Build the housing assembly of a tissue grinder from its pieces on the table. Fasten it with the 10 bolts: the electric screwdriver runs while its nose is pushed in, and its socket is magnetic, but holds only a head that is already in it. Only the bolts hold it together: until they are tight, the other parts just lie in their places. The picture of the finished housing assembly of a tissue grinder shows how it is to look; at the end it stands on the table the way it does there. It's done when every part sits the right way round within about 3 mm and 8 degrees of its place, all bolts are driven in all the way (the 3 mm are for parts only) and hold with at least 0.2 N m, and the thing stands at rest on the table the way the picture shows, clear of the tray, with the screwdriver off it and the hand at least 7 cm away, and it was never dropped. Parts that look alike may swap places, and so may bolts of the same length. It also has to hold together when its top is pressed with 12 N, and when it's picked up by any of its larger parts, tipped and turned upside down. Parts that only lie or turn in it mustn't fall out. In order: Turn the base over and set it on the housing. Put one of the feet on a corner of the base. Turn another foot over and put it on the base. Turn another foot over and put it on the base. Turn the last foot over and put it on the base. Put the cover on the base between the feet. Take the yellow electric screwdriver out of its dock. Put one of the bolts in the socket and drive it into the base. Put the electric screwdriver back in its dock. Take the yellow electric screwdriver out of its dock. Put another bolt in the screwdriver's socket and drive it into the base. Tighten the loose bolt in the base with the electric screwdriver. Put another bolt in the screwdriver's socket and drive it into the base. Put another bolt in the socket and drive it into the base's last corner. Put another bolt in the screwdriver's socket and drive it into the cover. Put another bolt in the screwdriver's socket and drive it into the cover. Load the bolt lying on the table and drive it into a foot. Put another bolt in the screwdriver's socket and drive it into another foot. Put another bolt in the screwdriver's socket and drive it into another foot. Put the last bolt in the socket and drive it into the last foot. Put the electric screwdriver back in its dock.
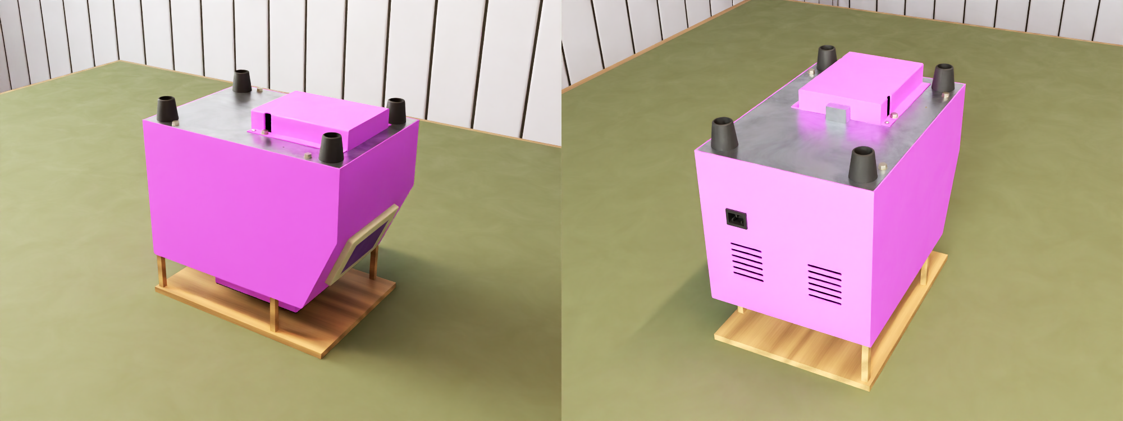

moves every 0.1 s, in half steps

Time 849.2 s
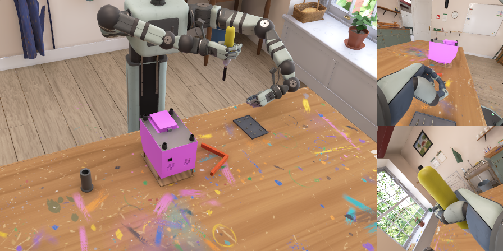C539 R559690596594497535535499406000t512540601i518541604m503536602r491534598e438676611 L581769622425555535544503590000t515465590i516455591m506463553r491464547e597713686

L493492495505488510500
L493492493505488508500
L491492493503488508500
Rr500501500 L491492495503486508500
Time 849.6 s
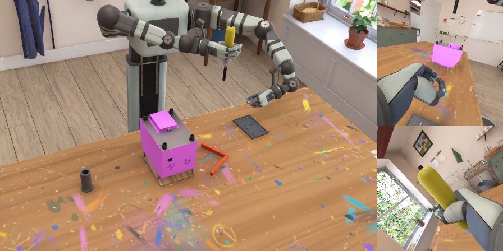C539 R559690596594497535535499406000t512540601i518541604m503536602r491534598e438676611 L579767620418549530536503593000t515465590i516455591m506463553r491464547e598716689

L493492495503486508500
L493492495503488508500
L493492493503488508500
L491492493505488508500
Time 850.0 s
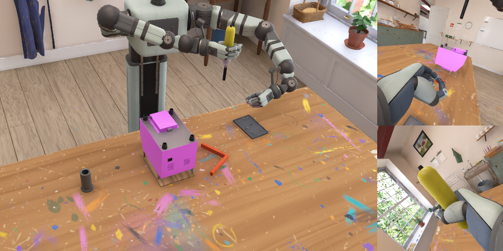C539 R559690596594497535535499406000t512540601i518541604m503536602r491535598e438676611 L578766618413543523527503596000t515465590i516455591m506463553r491464547e599719693

L491492495505488508500
L491490495503488508500
L493490493501488508500
L491492493501488508500
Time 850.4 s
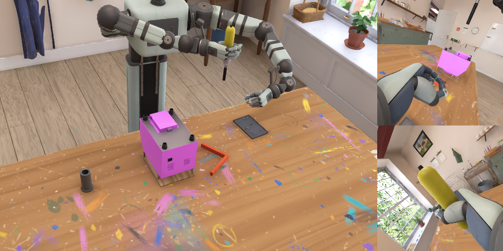C539 R559690596594497535535499406000t512540601i518541604m503536602r491535598e438676611 L577764616409537516518501598000t515465590i516455591m506463553r491464547e600722696

L491494493501488510500
L491494491499488508500
L491492491499488508500
L491492491501488508500
